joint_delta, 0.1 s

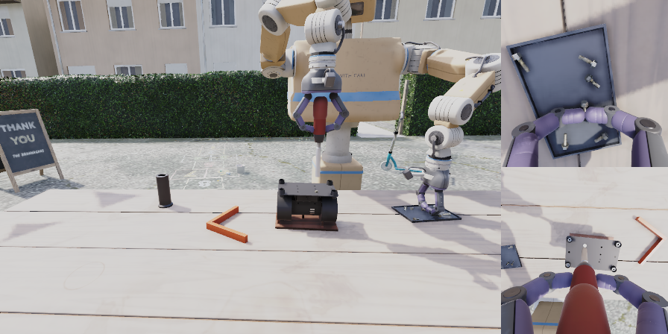R joints 118 2 -127 60 -72 41 -125, 493 -174 257, 0 1 -100, 0 -100 -1, 23, tips 0 -20 130, 0 19 130. L joints 80 13 -113 74 -64 -1 151, 396 177 -3, -5 0 -100, -100 1 5, 0, tips 0 9 126, 0 -7 126. Torso joints 507. Base. Camera 1154 -297 366, -96 -7 -28, -7 100 -2

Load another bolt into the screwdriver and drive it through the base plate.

R502500500500499501500485t500514492i500478486 L497497500495497506498500t500491496i500514493 B500500500
